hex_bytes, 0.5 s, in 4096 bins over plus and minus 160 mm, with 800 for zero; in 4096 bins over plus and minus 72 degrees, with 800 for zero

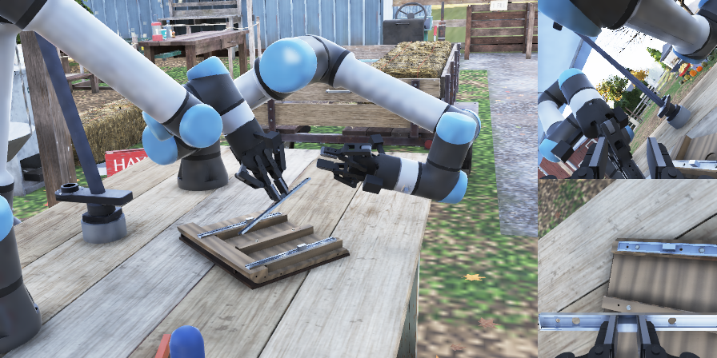R -4 387 1190, 46 88 -7, -70 31 -65, 17. L 117 352 1261, -96 -25 7, -17 79 59, 36. Camera 524, -1 30 96, 100 5 0

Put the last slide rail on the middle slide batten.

7F4968A04628621887FFD801801800800800800949
